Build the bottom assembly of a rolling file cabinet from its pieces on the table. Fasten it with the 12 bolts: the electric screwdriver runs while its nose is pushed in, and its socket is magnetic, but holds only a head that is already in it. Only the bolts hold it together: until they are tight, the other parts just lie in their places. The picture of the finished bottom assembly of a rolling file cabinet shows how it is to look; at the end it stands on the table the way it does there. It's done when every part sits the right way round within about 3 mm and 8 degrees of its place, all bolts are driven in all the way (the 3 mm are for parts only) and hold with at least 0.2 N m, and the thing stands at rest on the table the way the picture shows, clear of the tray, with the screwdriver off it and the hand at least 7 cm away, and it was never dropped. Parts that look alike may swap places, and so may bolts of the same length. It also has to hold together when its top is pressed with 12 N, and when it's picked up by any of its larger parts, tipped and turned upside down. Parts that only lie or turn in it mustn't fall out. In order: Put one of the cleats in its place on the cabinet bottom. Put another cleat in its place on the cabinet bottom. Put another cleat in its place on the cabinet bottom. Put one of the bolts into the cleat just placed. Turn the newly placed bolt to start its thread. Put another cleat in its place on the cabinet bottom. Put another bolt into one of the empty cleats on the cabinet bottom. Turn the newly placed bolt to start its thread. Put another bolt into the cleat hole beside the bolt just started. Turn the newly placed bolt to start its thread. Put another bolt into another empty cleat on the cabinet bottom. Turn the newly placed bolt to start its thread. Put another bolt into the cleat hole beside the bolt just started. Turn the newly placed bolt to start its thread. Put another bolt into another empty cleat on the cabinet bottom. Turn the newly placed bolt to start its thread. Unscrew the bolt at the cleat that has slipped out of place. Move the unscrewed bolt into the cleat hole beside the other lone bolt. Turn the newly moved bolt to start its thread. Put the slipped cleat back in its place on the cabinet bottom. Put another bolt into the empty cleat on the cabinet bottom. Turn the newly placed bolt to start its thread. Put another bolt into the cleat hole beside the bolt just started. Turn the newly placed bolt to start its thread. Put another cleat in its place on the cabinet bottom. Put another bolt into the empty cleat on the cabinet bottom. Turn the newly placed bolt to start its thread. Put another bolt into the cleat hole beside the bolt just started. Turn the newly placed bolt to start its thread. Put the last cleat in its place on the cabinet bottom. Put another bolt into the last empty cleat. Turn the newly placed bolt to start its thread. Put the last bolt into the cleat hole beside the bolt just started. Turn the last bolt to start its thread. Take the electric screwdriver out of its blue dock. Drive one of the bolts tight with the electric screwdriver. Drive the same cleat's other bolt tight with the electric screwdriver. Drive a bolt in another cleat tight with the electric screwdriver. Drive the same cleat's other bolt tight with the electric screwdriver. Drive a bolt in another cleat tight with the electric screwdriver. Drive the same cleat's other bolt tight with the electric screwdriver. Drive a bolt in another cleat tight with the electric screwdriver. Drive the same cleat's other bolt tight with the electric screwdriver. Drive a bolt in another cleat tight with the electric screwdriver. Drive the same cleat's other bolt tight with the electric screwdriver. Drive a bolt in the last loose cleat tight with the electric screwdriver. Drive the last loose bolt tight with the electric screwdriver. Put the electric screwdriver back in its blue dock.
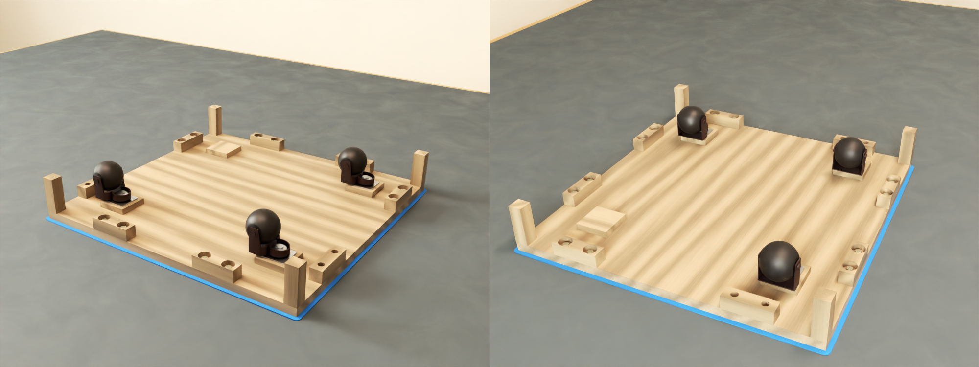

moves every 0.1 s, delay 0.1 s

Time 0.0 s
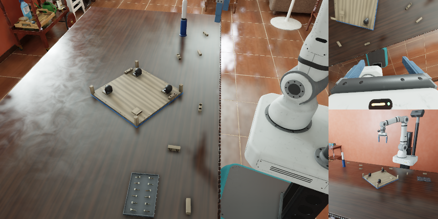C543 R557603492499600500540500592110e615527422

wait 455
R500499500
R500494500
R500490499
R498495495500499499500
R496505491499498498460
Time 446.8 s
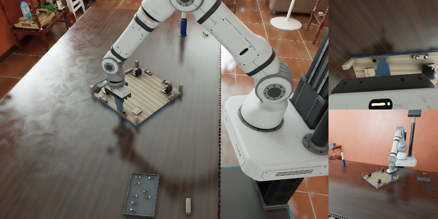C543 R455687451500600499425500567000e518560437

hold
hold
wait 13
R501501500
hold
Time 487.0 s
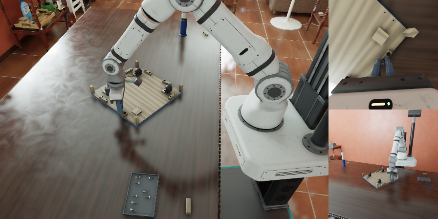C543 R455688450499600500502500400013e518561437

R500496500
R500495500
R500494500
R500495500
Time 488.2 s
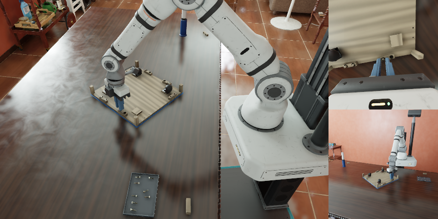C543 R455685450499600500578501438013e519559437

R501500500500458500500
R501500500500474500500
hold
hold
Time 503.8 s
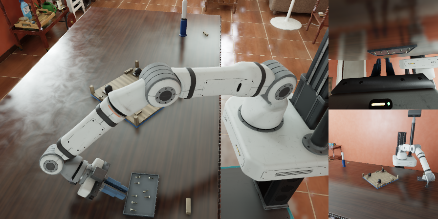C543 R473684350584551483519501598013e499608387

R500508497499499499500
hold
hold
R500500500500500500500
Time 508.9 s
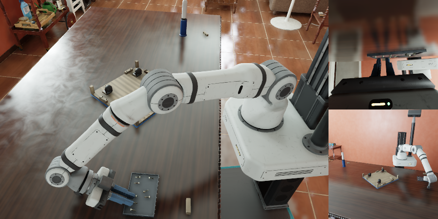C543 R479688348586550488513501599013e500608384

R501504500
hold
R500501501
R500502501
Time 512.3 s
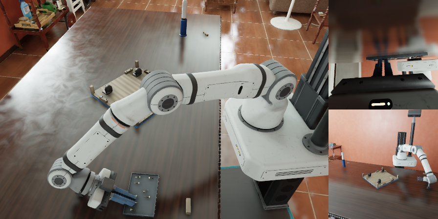C543 R479690348586550488513501599006e500609384

hold
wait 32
R500498500
R500492500
R499487503500499501500
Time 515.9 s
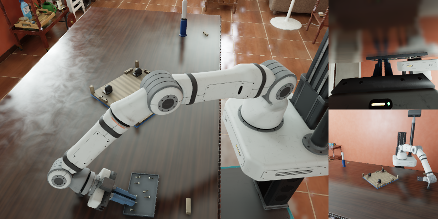C543 R479690348586550488513501599006e500608384

R498487511501497504500
R498491520501494508500
R497493528501492511500
R495494534501491513500
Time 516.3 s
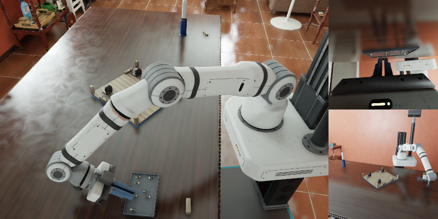C543 R478686353583555492509501600006e501601385

R494496538500490515500
R494497539500489516500
R494497539500489516500
R493497540499489516500
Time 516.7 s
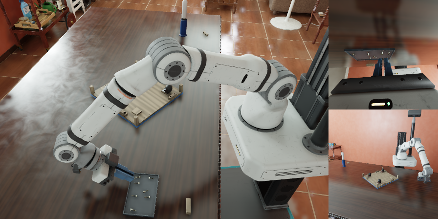C543 R476684370568573504492501600006e506582392

R492497540498489516500
R492496539498489516500
R492496539497489516500
R492496539497489516500
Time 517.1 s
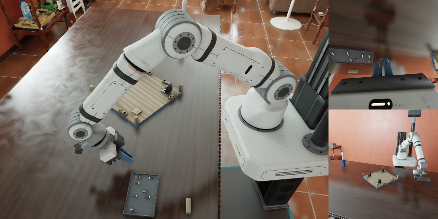C543 R473683387547587511477501597006e512568400

R493495539496489515500
R493495538495489515500
R493495538495489515500
R494495538494489515500
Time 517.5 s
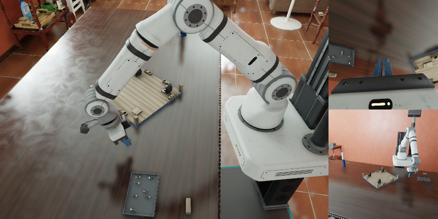C543 R469681404525596510461500592006e520557410

R494495537493490514500
R494494536493490514500
R493495535493489514500
R493496534492490513500
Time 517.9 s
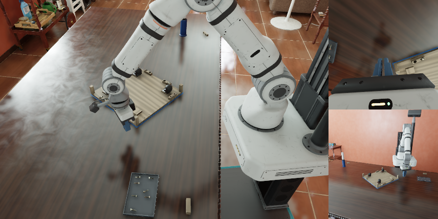C543 R466679420503600502447499585006e527550421

R494497533492491512500
R495497530493492511500
R496498526493492509500
R497499524494492508500
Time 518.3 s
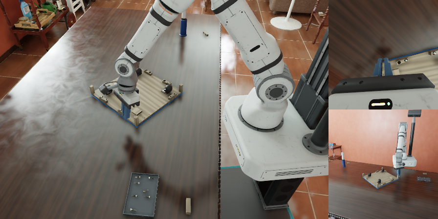C543 R464678434486599490437498577006e530548431

R497499523494493507500
R497499521494494507500
R497501518495495506500
R498503515495495505500
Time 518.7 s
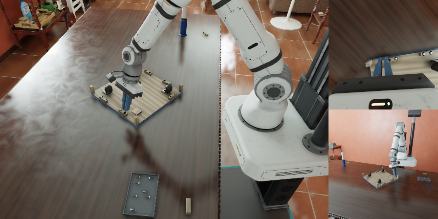C543 R462678443477595480430498571006e531549439

R499505511496496504500
R499507508497497503500
R500508504
R500508501
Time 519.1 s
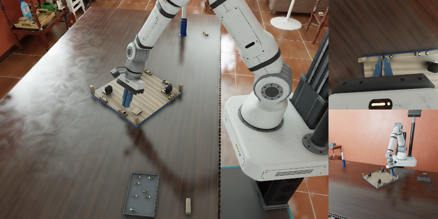C543 R462680447474593474426498568006e530551443

hold
hold
hold
hold
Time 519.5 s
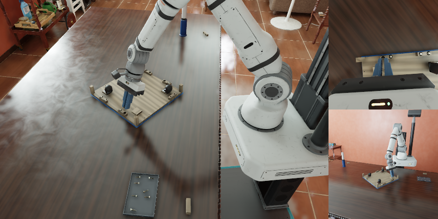C543 R462682448474593474426498567006e529552444

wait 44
R500500500
R499503500
R499505499
R499506499501500501500
R499505499
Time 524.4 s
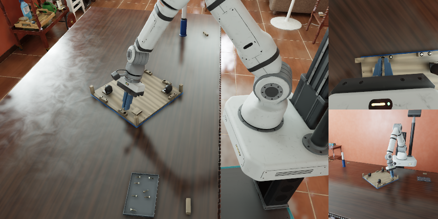C543 R461684448473593474426497567006e528553444

R500505500
R500505500
R500504500
R500502499
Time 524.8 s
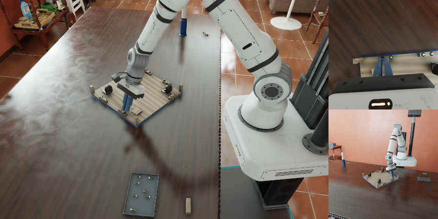C543 R461686447473593475426497567006e527554444

hold
R501501500
R500502500
R500503500
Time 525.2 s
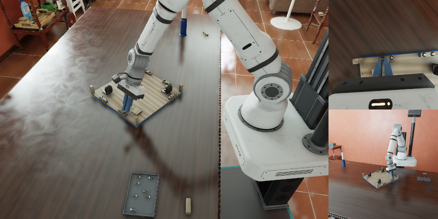C543 R461687447473593475426497567006e526554444

R499502500
R500502500
R500502501
R501503500
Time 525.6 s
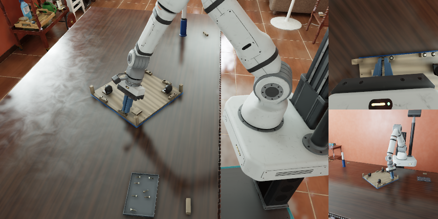C543 R461687447472593474426497567006e526555445

R500500500500500500500
hold
hold
hold
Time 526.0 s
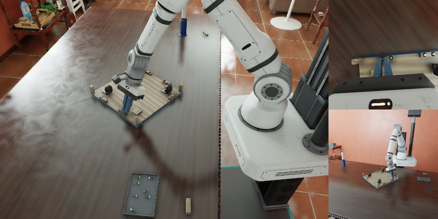C543 R461687447472593474426497567006e526555444

hold
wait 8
R500499500
R500498500
hold
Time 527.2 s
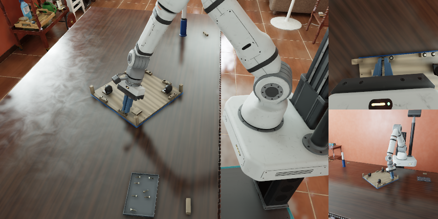C543 R461687447472593474426497567006e526554444

R501500500
hold
R501501500
R500501500
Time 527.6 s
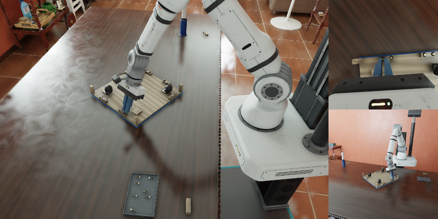C543 R461687447472593474426497567006e526554444

R500502500
hold
R500502500
R500502500
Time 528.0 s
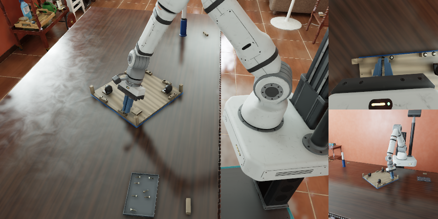C543 R461687447472593474426497567006e525555445

hold
R499500499
hold
R499500499
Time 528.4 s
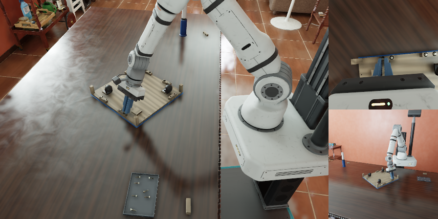C543 R461688447473593474426497567006e525555445

R500500499
R500500499
hold
hold
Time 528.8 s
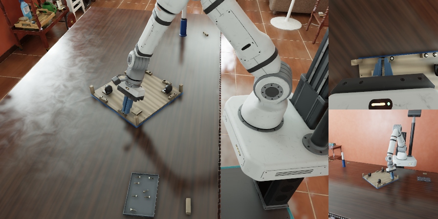C543 R461688447472593474426497567006e525555444

hold
hold
hold
hold
